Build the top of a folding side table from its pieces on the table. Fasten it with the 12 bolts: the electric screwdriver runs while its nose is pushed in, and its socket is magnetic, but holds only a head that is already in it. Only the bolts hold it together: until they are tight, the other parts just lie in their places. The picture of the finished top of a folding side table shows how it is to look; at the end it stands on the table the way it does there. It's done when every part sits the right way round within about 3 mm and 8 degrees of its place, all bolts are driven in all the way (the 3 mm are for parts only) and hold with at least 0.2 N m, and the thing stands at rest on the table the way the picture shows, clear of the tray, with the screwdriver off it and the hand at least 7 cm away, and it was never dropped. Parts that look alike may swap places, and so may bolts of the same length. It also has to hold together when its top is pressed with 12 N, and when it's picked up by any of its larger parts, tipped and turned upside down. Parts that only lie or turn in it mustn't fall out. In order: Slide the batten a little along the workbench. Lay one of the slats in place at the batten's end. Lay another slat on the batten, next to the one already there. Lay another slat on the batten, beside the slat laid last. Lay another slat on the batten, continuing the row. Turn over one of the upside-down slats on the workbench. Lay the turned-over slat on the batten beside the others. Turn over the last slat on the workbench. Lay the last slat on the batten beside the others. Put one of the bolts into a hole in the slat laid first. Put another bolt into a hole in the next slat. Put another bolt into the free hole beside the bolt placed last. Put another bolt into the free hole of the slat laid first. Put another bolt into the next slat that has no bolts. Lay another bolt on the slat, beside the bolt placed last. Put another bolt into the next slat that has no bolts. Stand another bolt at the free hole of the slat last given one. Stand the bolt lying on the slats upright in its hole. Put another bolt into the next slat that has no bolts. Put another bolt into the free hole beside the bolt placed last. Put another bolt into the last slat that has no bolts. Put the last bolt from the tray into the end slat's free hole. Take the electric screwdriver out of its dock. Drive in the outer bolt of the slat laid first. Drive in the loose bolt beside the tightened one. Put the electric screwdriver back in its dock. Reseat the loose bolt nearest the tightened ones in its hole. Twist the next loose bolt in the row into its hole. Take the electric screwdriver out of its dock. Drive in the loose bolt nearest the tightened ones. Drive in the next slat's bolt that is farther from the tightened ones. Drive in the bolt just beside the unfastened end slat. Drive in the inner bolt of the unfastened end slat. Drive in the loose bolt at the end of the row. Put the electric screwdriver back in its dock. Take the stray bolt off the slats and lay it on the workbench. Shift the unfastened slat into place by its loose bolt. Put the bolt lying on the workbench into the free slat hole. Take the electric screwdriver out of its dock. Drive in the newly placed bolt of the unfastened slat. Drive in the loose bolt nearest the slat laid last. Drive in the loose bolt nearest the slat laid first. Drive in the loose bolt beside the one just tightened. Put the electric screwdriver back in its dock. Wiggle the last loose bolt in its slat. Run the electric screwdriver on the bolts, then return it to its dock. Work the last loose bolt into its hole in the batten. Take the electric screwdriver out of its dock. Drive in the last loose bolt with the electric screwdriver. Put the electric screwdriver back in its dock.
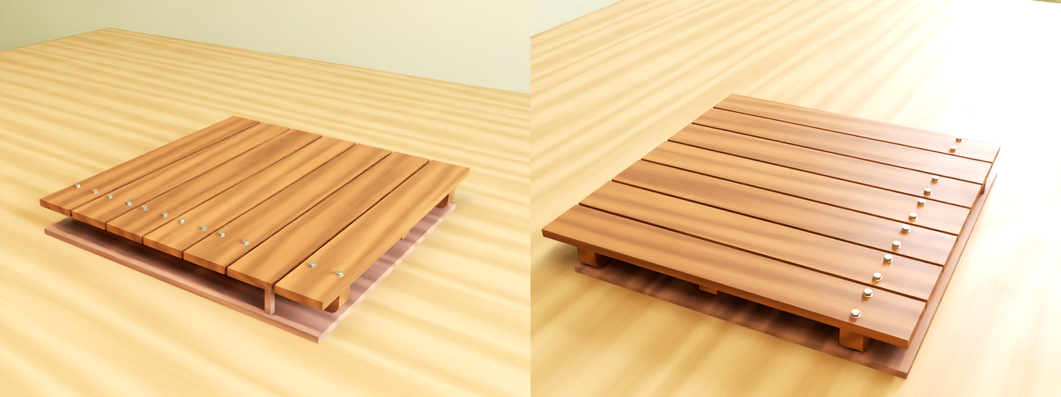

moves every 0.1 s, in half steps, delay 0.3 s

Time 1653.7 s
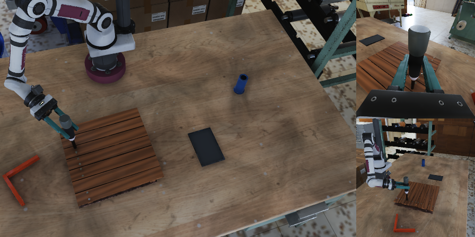C558 R438758390575530441439500421030

hold
hold
hold
hold
hold
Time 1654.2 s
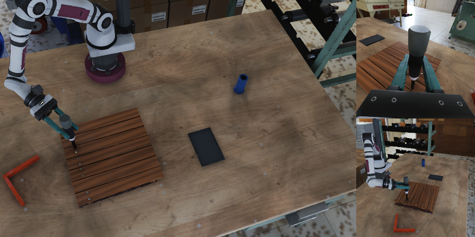C558 R438758390575530441439500421030

hold
hold
hold
hold
hold
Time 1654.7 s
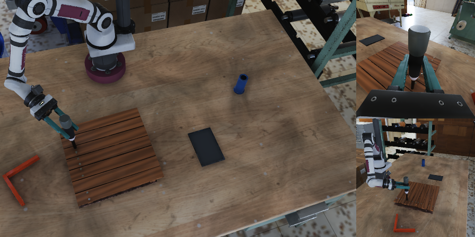C558 R438758390575530441439500421030

hold
hold
hold
hold
hold
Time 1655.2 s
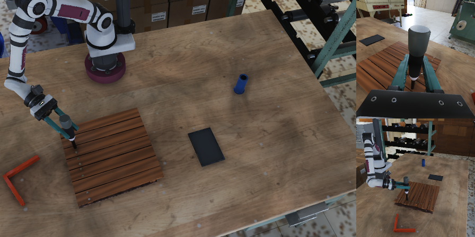C558 R438758390575530441439500421030

hold
hold
hold
hold
hold
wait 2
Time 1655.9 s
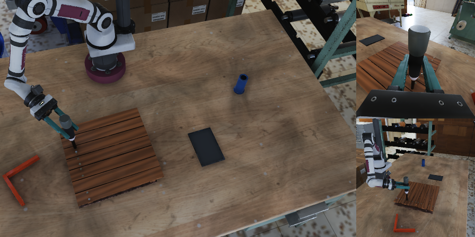C558 R438758390575530441439500421030

hold
hold
hold
hold
hold
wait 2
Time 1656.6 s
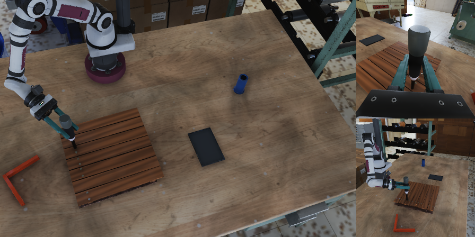C558 R438758390575530441439500421030

hold
hold
hold
hold
hold
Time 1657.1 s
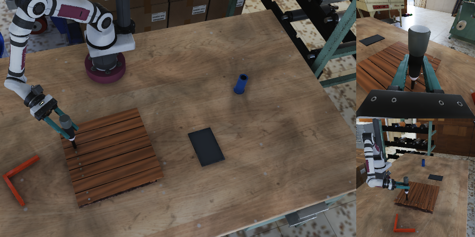C558 R438758390575530441439500421030

hold
hold
hold
hold
hold
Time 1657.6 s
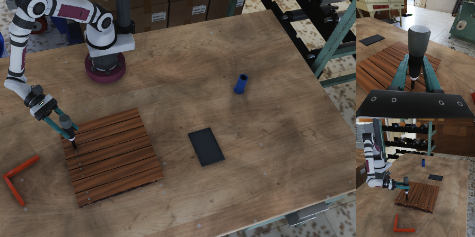C558 R438758390575530441439500421030

hold
hold
hold
hold
hold
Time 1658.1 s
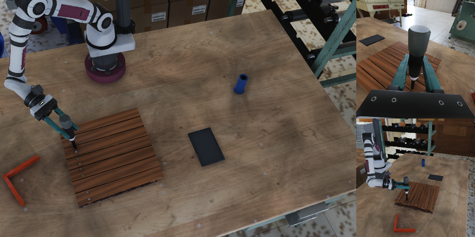C558 R438758390575530441439500421030

hold
hold
R500496500
R500492500
R500486500
R500484500
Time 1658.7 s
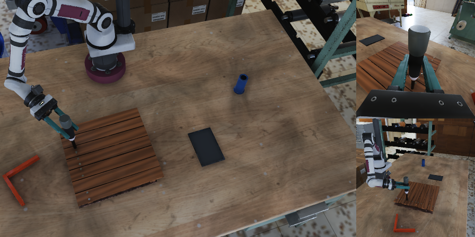C558 R438758390575530441439500421030

R497488505500502500500
R494494513500504500500
R491498520500506500500
R491502520498506500500
R494504513
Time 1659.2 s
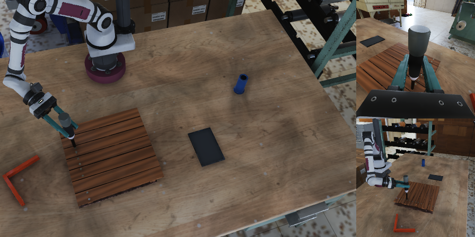C558 R437755391574530441438500422030

R497504507
R498506502
R500506500
R500508500
R500508500
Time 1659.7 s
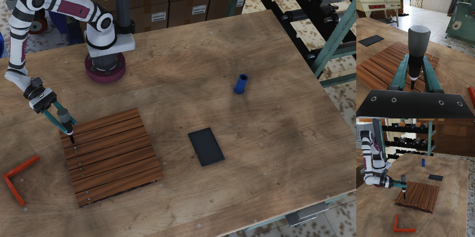C558 R436756394572530438435499424030

R500508502
R500508502
R502508500
R502510500
hold
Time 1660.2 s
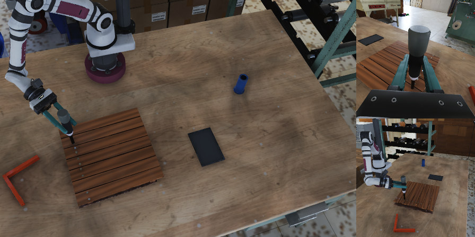C558 R435757394572530438435499424030

hold
hold
R502506500
hold
R500506500
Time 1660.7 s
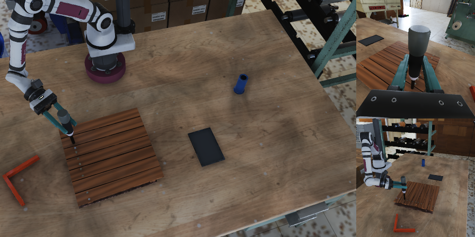C558 R436758394573529438435500424030

hold
hold
hold
hold
hold
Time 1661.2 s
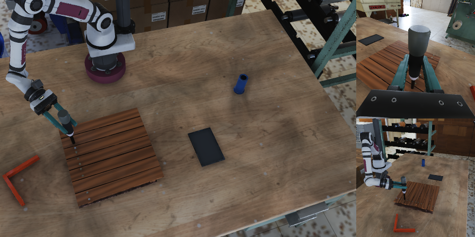C558 R436758394573529438435500424030

hold
R500506500
hold
hold
hold
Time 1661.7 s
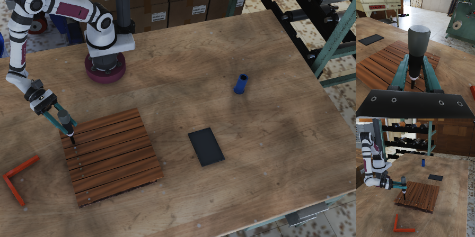C558 R436758394573529438435500424030

R500506500
hold
hold
hold
hold
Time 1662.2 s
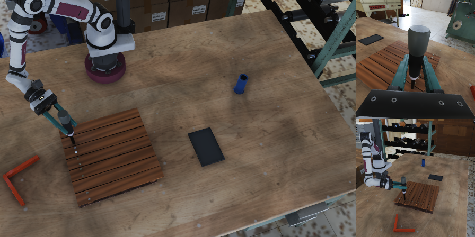C558 R436759394573529438435500424030

hold
R500506500
hold
hold
hold
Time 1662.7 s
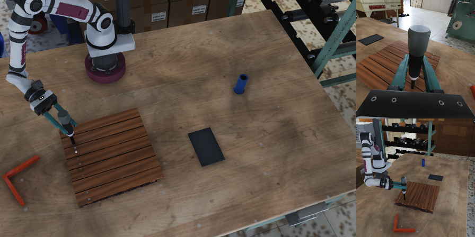C558 R436759394573529438435500424030

hold
hold
hold
R500506500
hold
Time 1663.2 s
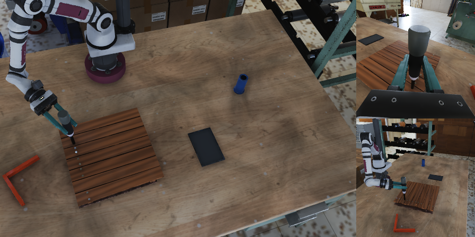C558 R436759394573529438435500424030

hold
hold
hold
hold
hold
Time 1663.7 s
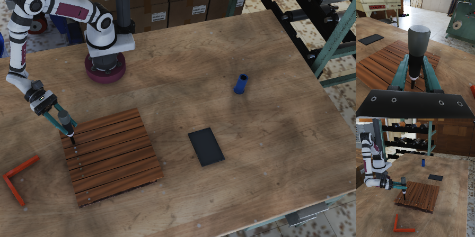C558 R436759394573529438435500424030

hold
hold
R500506500
hold
hold
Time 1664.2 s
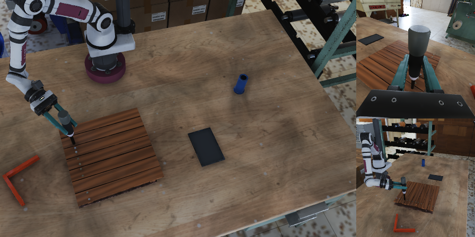C558 R436759394573529438435500424030

hold
hold
hold
hold
hold
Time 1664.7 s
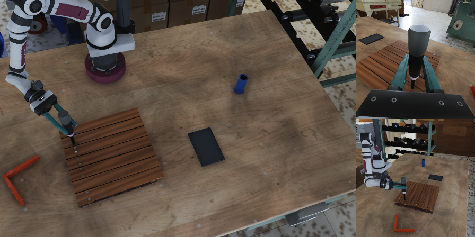C558 R436759394573530438435500424030

hold
R500506500
hold
hold
hold
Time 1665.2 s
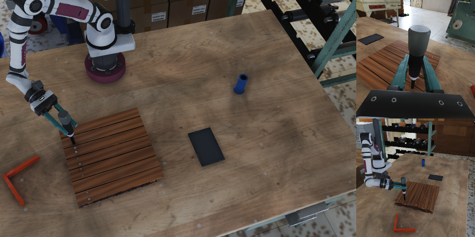C558 R436759394573530438435500424030

hold
hold
hold
hold
hold
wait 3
